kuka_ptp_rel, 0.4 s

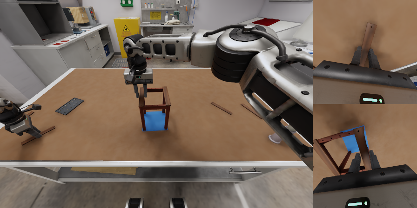R joints 101 -8 -106 52 -71 83 -126, 507 70 208, 0 0 -100, -6 100 0, 27. L joints 74 57 -122 27 -51 64 -81, 414 638 13, 0 0 -100, -69 -73 0, 22. Torso joints 402. Base. Head 0 44. Camera 122 0 519, 72 0 -70, 0 -100 0

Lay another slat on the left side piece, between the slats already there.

R: PTP_REL {A1 0.82, A2 0.03, A3 0.53, A4 -0.16, A5 0.37, A6 0.88, A7 -0.12}
L: PTP_REL {A1 1.52, A2 0.85, A3 -0.39, A4 1.41, A5 -0.95, A6 0.34, A7 0.61}
L: GRIP(18.8)
